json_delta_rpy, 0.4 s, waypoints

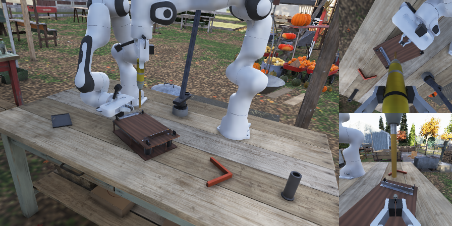R 437 -82 172, 0 100 0, 100 0 0, 2. L 433 -28 398, 0 1 -100, -75 -66 -1, 34. Camera 1263 511 648, -82 -38 -43, -45 89 8

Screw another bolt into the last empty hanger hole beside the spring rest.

{"right": {"position": {"x": 1.5, "y": 45.1, "z": -5.3}, "rotation": {"roll": -0.5, "pitch": 0.1, "yaw": -0.1}, "grip": 0.00}, "left": {"position": {"x": 2.3, "y": 8.2, "z": 1.1}, "rotation": {"roll": 0.3, "pitch": -0.1, "yaw": 0.1}, "grip": 0.00}}
